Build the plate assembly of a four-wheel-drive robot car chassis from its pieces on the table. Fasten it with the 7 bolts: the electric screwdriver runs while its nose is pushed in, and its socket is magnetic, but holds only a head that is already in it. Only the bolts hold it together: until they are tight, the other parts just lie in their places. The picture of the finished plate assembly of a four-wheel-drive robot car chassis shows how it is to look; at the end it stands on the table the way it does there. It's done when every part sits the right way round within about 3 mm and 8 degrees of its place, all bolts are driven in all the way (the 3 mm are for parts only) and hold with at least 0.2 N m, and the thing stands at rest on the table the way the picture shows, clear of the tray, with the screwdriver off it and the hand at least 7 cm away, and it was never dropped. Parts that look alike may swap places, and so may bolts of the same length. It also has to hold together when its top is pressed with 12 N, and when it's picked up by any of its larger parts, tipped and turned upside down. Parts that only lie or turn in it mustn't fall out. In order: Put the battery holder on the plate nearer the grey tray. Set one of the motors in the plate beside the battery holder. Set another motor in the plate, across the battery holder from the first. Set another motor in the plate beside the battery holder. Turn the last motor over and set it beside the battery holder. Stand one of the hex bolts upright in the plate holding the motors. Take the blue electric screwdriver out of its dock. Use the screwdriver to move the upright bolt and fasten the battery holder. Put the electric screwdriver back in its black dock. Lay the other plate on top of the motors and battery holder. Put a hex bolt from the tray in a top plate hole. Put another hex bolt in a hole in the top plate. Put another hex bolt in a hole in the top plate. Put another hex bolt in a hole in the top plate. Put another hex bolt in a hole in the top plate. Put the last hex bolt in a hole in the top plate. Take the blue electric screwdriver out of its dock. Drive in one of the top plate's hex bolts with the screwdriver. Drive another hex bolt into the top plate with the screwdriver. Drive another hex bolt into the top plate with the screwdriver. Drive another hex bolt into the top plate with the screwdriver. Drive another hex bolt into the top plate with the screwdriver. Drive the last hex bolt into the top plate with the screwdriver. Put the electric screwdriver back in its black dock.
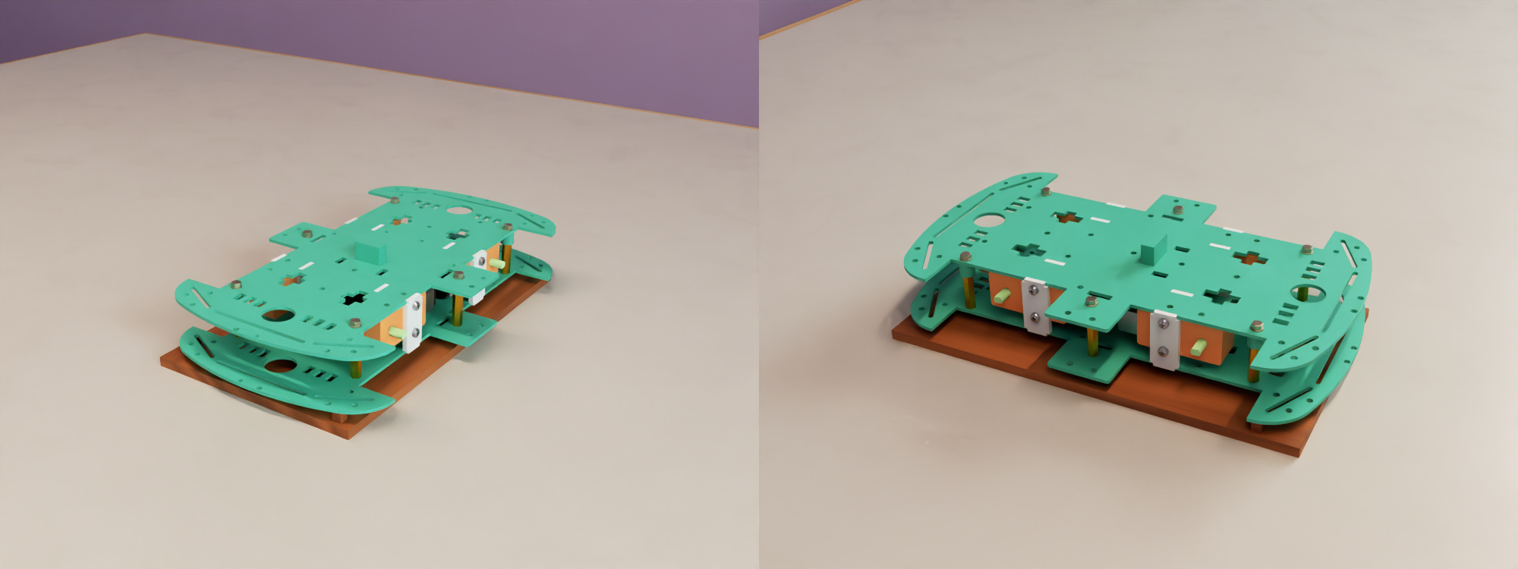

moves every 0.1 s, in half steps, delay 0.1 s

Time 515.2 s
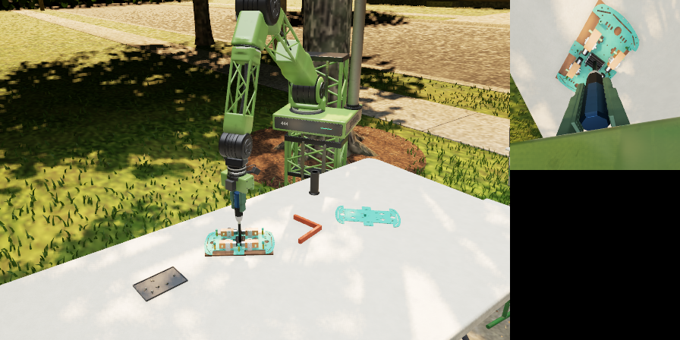C524 R484687573500600499578500437028e505520620

hold
hold
hold
hold
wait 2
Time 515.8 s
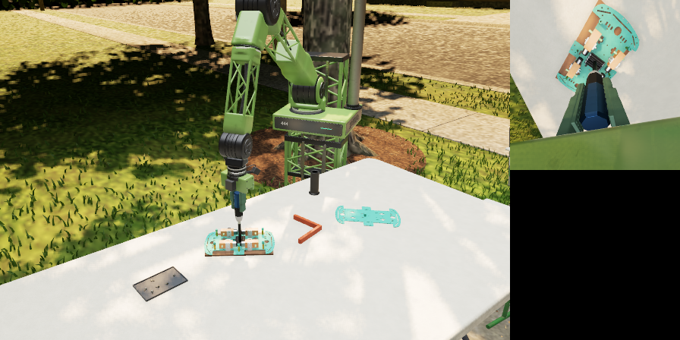C524 R484687573500600499578500437028e505520620

hold
hold
hold
hold
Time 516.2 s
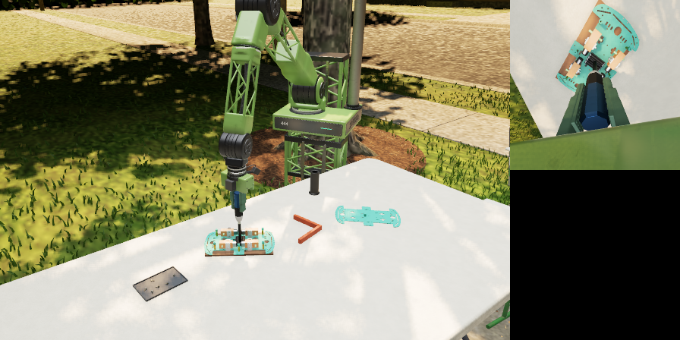C524 R484687573500600499578500437028e505520620

hold
hold
hold
hold
hold
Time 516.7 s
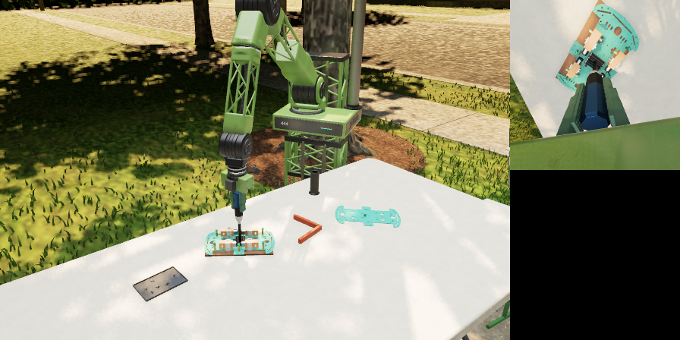C524 R484687573500600499578500437028e505520620

hold
hold
hold
hold
